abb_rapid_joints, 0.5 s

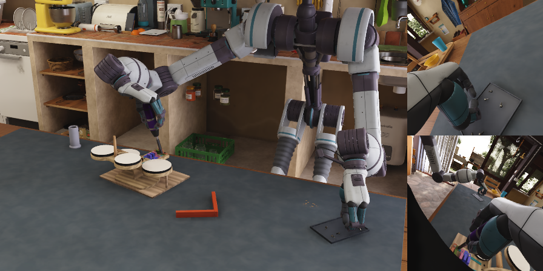R joints 58 54 -10 92 107 -97 -58, 640 -401 955, -8 22 -97, 14 97 20, 24, tips 21 35 153, 34 78 154, 9 82 154. L joints 46 13 0 107 -3 -90 28, 753 330 789, 4 -2 -100, -88 -47 -3, 0, tips 24 -45 133, 27 -72 135, 8 -54 93. Torso joints 421. Base. Camera 2017 472 1547, -84 -41 -37, -44 90 0
T_ROB_R: MoveAbsJ [58.5,54.3,-10.5,92.4,106.5,-97.3,-58.0], vmax, fine, tool0;
T_ROB_R: g_MoveTo 24.2;
T_ROB_R: Set_thumb [21.4,35.3,153.0];
T_ROB_R: Set_index [33.9,77.7,154.0];
T_ROB_R: Set_middle [9.4,82.2,153.7];
T_ROB_L: MoveAbsJ [45.7,13.0,0.1,107.5,-3.4,-89.6,28.0], vmax, fine, tool0;
T_ROB_L: g_MoveTo 0.0;
T_ROB_L: Set_thumb [24.1,-44.9,133.5];
T_ROB_L: Set_index [27.0,-71.6,135.2];
T_ROB_L: Set_middle [8.4,-54.3,92.7];
Set_torso [421.2];
Set_base [0.0,0.0,0.0];

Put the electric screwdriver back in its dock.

T_ROB_R: MoveAbsJ [58.6,54.4,-10.4,92.5,106.5,-97.2,-57.5], vmax, fine, tool0;
T_ROB_R: g_MoveTo 9.6;
T_ROB_R: Set_thumb [23.4,58.3,146.0];
T_ROB_R: Set_index [32.5,70.8,152.0];
T_ROB_R: Set_middle [8.7,68.2,147.9];
T_ROB_L: Set_thumb [24.2,-45.3,133.1];
T_ROB_L: Set_index [27.0,-71.0,135.5];
T_ROB_L: Set_middle [8.9,-54.9,92.9];
Set_base [-0.2,0.0,0.0];
